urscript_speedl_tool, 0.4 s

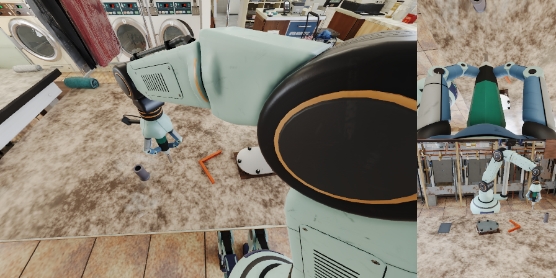R -159 409 290, -2 100 -2, 57 3 82, 29, tips 0 -22 132, 19 10 133, -20 12 132. Base. Camera 639, 0 78 62, 100 0 0

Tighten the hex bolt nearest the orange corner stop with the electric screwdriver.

speedl(in_tool([-0.089, 0.082, -0.005, -0.01, 0.00, 0.69]), a=5)
rq_move(229)
set_thumb([0.000, 0.000, 0.000])
set_index([0.000, 0.000, 0.000])
set_middle([0.000, 0.000, 0.000])
set_base([0.000, 0.000, 0.000])
